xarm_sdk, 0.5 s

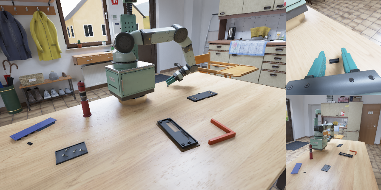R -41 364 792, -47 -70 -53, -83 56 0, 42. Camera 888 -491 1195, -78 50 -37, 56 82 -6
arm.set_servo_cartesian([-41.4, 364.5, 792.1, -179.6, -57.8, -124.4])
arm.set_gripper_position(377)

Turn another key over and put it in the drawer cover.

arm.set_servo_cartesian([-39.7, 364.4, 785.5, -179.5, -57.8, -124.4])
arm.set_gripper_position(364)
